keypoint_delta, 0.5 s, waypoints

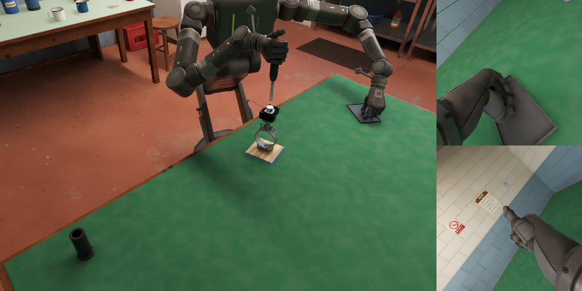R 250 416 995, 95 -8 -30, -30 -11 -95, 0, tips 66 95 80, 22 39 69, 5 36 66, -11 35 65, -29 46 73. L 655 837 1202, -19 98 1, 12 2 99, 4, tips 17 -33 106, 18 -60 107, 7 -44 74, -10 -41 66, -21 -39 60. Base. Camera 835, 0 64 77, 100 0 0

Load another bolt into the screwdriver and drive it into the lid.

R500499500500501500500501500t498501500i500501496m500503496r500503497l500500500 L500501500500500496501500505t500495498i500505498m500500493r500500495l501500495 B500500500
